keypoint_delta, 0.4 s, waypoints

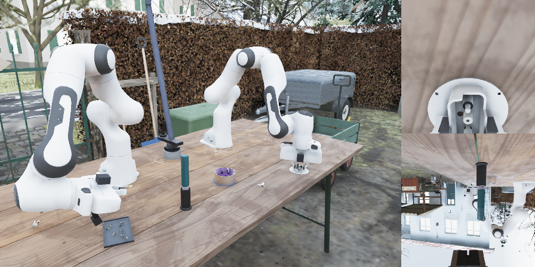R -254 446 817, 81 23 54, -55 0 83, 2. L 504 604 1353, 0 100 0, 94 0 -35, 33. Camera 1387, 0 30 95, 100 0 0

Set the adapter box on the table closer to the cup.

R500499500497500504502500496 L494484499469500511531500488
